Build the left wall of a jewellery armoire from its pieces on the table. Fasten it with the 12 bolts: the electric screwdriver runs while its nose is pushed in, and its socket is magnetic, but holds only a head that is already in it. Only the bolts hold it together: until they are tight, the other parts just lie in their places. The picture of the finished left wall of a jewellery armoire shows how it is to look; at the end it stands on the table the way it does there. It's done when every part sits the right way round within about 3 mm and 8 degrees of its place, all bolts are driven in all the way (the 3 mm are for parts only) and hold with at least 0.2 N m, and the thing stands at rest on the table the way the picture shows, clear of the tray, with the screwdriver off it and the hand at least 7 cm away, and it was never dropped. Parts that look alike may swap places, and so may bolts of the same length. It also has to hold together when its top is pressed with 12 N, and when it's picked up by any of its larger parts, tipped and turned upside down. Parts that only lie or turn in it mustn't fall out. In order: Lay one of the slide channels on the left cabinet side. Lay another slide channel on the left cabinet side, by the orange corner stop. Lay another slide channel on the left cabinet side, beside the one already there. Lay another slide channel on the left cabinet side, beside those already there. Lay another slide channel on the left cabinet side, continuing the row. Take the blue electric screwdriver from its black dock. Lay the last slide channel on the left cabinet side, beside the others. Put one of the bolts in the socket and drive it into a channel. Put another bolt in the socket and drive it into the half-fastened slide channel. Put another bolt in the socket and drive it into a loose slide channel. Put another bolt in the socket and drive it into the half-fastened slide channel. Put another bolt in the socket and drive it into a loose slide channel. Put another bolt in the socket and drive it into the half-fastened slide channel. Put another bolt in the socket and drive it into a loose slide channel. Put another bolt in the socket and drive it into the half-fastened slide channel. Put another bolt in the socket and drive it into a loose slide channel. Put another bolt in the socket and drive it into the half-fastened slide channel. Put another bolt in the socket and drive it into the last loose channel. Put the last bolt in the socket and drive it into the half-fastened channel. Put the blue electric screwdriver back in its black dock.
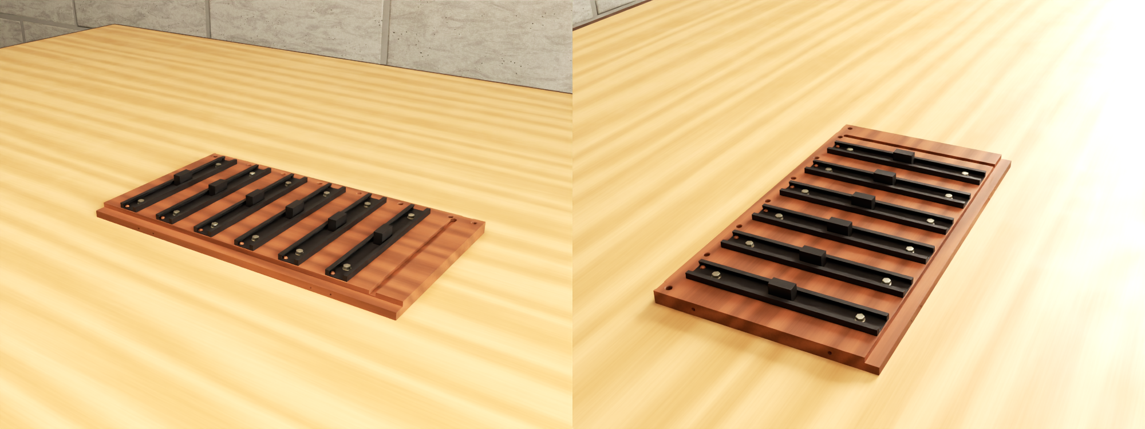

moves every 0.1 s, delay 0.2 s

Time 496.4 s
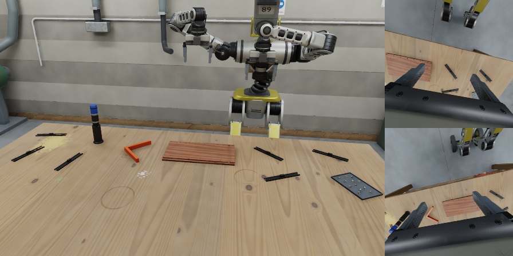C524 R507569599500600500599500485110e480527665 L578583569500600500599500486110e648543576

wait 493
R500503500 L500503500
R500510500e500510500 L500510500e500510500
R500518500e500519500 L500518500e500519500
R500524500e501525500 L500524500e500525500
R500525500e501526500 L500525500e500526500
R500524500e501525500 L500524500e500525501
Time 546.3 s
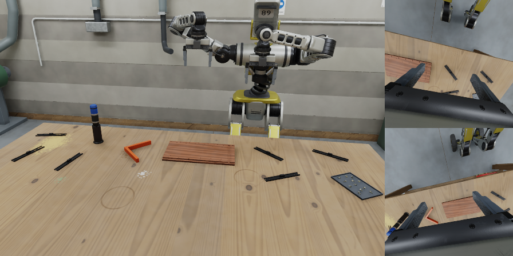C524 R507575599500600500599500485110e480531665 L578588569500600500599500486110e648547576

R500519500e501520500 L500519500
R500510500 L500510500
hold
R500500500
hold
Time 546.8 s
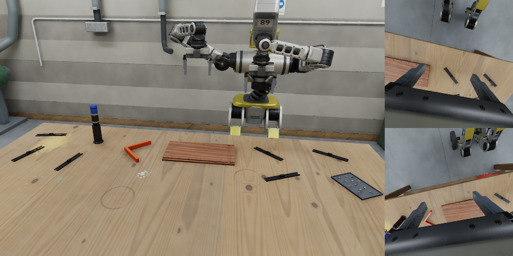C524 R507584599500600500599500485110e480542665 L578598569500600500599500486110e648558576

hold
hold
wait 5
R498501500
R493505502500502500500
R485511505500504500500
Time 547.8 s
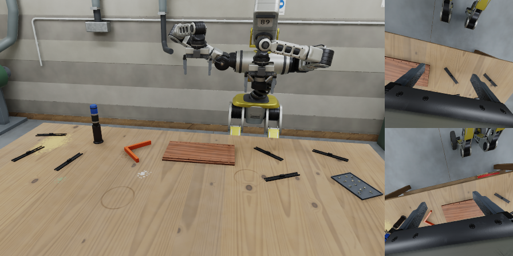C524 R507584599500600500599500485110e480542665 L578598569500600500599500486110e648558575

R478517507500505500500
R475524508500506500500e489530513
R475531509500506499500
R478537508501505499500e488543510
R484542505501504499500
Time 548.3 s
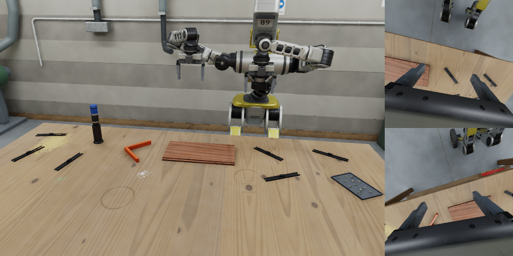C524 R497593602500600500597500477110e475551669 L578598569500600500599500486110e648558576

R492546502
R500546497501499500500e494549493
R508543493501497500500e498540488
R514537490501495501500
R518530486499494501500
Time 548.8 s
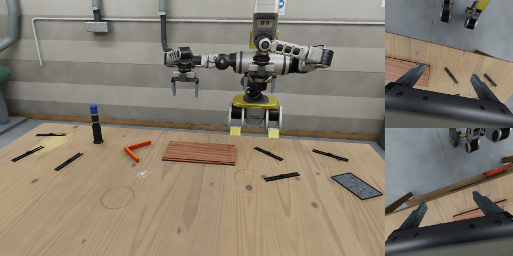C524 R492616603502600501597498474110e470578670 L578597569500600500599500486110e648559576

R518524486499494501500
R517518489499495501500e504521483
R513511491499496501500
R508505495499497501500
R503502498
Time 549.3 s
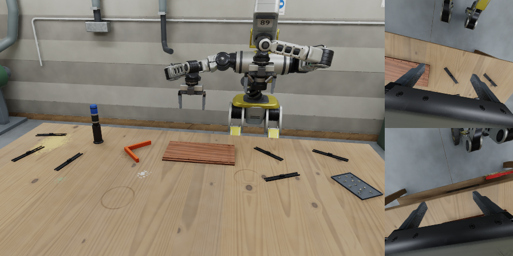C524 R501629597500600501599500484110e472596660 L578598569500600500599500486110e648559576

hold
hold
hold
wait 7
R500497500500501500500 L503502499500498500460
R500492500500502500500e499495499 L507505496500493500460
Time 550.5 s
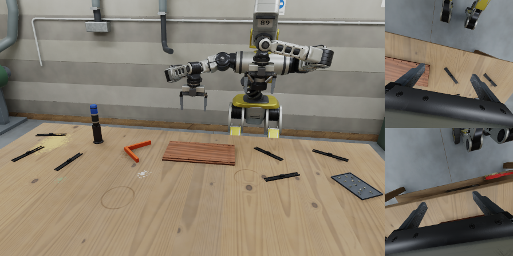C524 R502630596500600500599500486110e472598658 L578598569500600500599500486110e648559576

R500482500500503500500e498489496 L515510491500485500460
R500470500500506500500e498485493 L525515486500475500466
R500464500500507500500e498487490 L530518483500471500500
R500466500500507499500e498484490 L528518483500473500500
R499469500500506499500e497478493 L525517485500475500500
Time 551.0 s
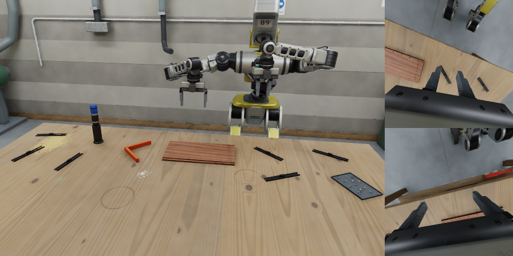C524 R502623596500600500598500480110e472594656 L584602566500600500600500507036e655560575

R500469500500506500500e498473496 L524515486500476500500e523504501
R500470500500505500500e499473498 L525515485500475500500
R501473500500505500500e499473500 L526517484500475500500
R500477500500505500500e500476501 L528520483500473500500e523512504
R500481500500504500500e500481500 L533522481500468500500
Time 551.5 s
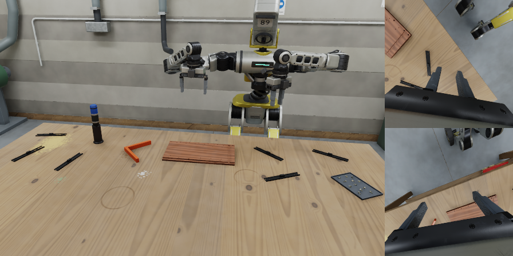C524 R502605596500600500595500470110e471582653 L599610557500600500585500553036e668563575

R500482501500503500500e501485500 L539524478500463500500
R501488500 L541523476500461500500
R500498500 L541526476500460500500
L539526476500460500500
L540525477500460500500
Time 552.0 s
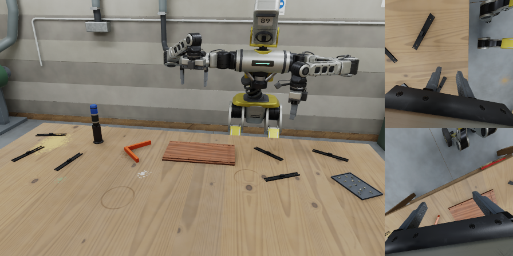C524 R502597596500600500593500464110e471574653 L617622547500600500539500592036e682569578

L540525477500460499500
L540525476500460499500
L540526476499460500500
L539526478499462500500
L533525481500468500500
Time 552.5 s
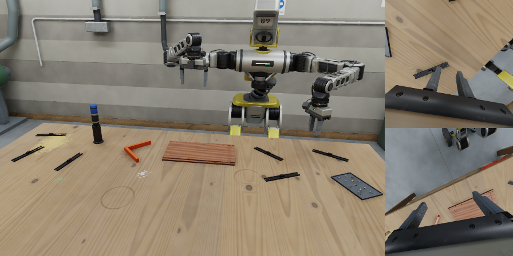C524 R502597596500600500593500464110e471574653 L638636534500600500466500594036e692576582

L525522485500475500500
L515517491500485500500
L508510495499493500500
L502505499
L500501500
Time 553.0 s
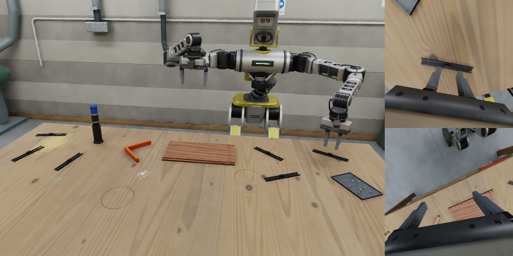C524 R502597596500600500593500464110e471574653 L654648526500600500423500564036e694582584

hold
hold
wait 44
L500503500500500500496
L500511500
L499517500
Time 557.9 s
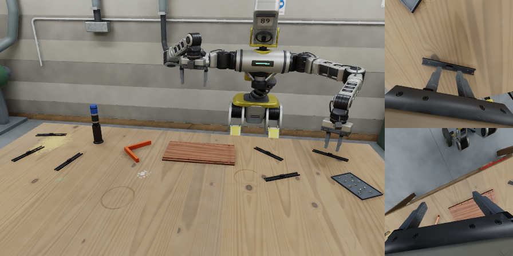C524 R502597596500600500593500464110e471574653 L655649525500600500422500563036e695582584

L499516501
L500511500
hold
L500502500
L500500500500500500468
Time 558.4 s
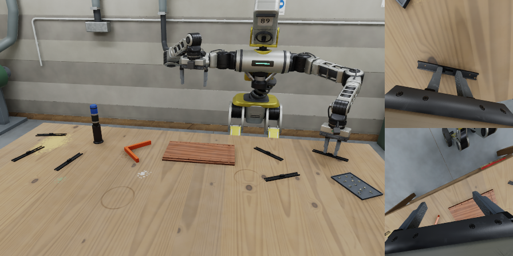C524 R502597596500600500593500464110e471574653 L654656525500600500422500563032e694585584

hold
hold
L500500500
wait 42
L500497500
L500493500
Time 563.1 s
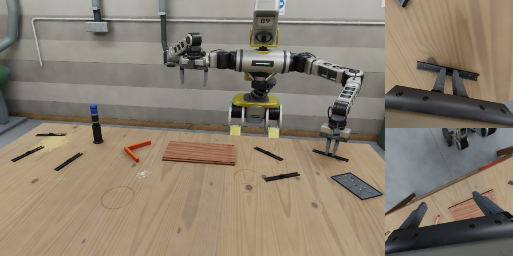C524 R502597596500600500593500464110e471574653 L654656525500600500422500563017e694585584

L499486502
L498478504500501500500
L495470508500504500500
L491464513500506499500
L487461517500507499500
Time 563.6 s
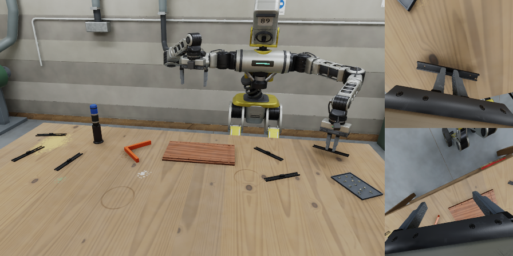C524 R502597596500600500593500464110e471574653 L654649527500600500423500564017e695583585

L485460520501509500500
L485459522501510500500
L485458523501510500500
L485459523501509500500
L484460523501509500500
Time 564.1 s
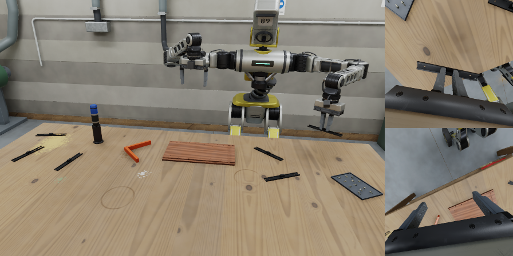C524 R502597596500600500593500464110e471574653 L647628537501600499434501575017e698575587

L484460522500510500500e498481501
L485460522500510500500
L486463521501509500500
L488467518501508500500
L491476513500506500500
